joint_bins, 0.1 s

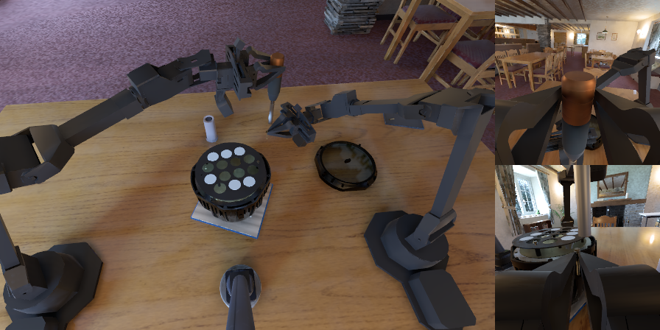R joints 23 23 105 89 86 52, 365 -121 185, -35 94 -5, 94 35 -1, 3. L joints 54 26 60 74 29 106, 373 -122 382, 14 -99 -7, -99 -14 0, 31. Head -6 54. Camera -87 -8 659, 59 -6 -81, -10 -99 0

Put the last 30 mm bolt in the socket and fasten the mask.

129 130 129 129 128 126 9 128 128 128 128 128 128 99 128 128
